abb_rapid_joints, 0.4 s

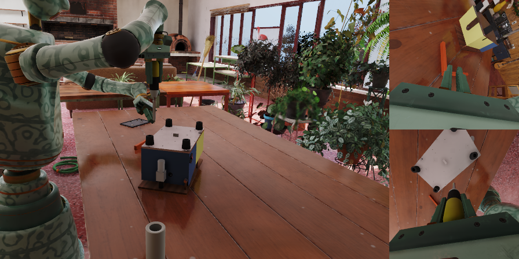R joints 115 48 -77 107 -128 139 72, 464 -228 323, 1 0 -100, -89 -46 -1, 33. L joints 64 43 -67 91 -81 55 -40, 537 75 96, 8 -86 -51, -76 -38 52, 11. Torso joints 253. Base. Camera 182 -1217 459, 39 87 -29, 92 -40 4
T_ROB_R: MoveAbsJ [115.2,48.3,-77.5,107.2,-127.6,139.2,72.1], vmax, fine, tool0;
T_ROB_R: g_MoveTo 32.7;
T_ROB_L: MoveAbsJ [63.9,42.6,-66.6,91.3,-81.2,55.4,-40.4], vmax, fine, tool0;
T_ROB_L: g_MoveTo 10.7;
Set_torso [253.3];
Set_base [0.0,0.0,0.0];

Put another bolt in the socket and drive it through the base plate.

T_ROB_R: MoveAbsJ [121.1,63.0,-81.3,113.2,-126.6,142.6,59.2], vmax, fine, tool0;
T_ROB_R: g_MoveTo 22.3;
T_ROB_L: MoveAbsJ [72.1,49.8,-74.3,92.5,-87.4,62.1,-15.5], vmax, fine, tool0;
